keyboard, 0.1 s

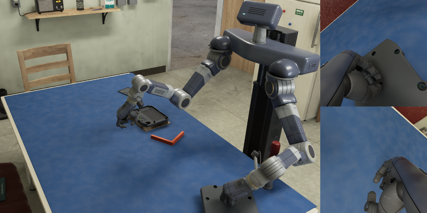R -134 841 1426, 23 96 17, -95 26 -18, 9, tips 18 30 106, 18 64 108, 7 43 74, -10 40 66, -21 39 59. L 292 913 998, -1 98 22, 100 0 5, 3, tips 15 -37 124, 24 -55 125, 6 -55 125, -10 -42 57, -22 -41 51. Base. Camera 1728, 1 45 89, 100 -2 0

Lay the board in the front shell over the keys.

L> r2 x3
